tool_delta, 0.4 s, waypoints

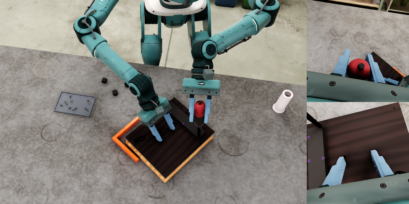R 47 1004 515, 41 81 -42, -71 0 -70, 56. L 143 830 473, -7 57 -82, -98 11 16, 33. Base. Camera 1830, 0 84 54, 100 0 0

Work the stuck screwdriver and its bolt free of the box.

R489500515500497500500 L502502505499498499476 B500500500
